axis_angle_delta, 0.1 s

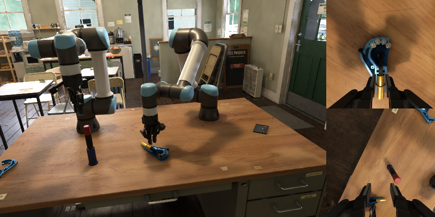R 553 -329 331, 1 0 -100, -87 -49 -1, 42. L 438 -19 81, 0 0 -100, 58 -81 0, 21. Camera 1472 -83 659, -92 12 -37, 14 99 -4

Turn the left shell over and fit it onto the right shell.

right position: -0.1 -0.3 0.0; rotation: 0.00 0.00 1.00 0.5
left position: 0.0 0.0 0.2
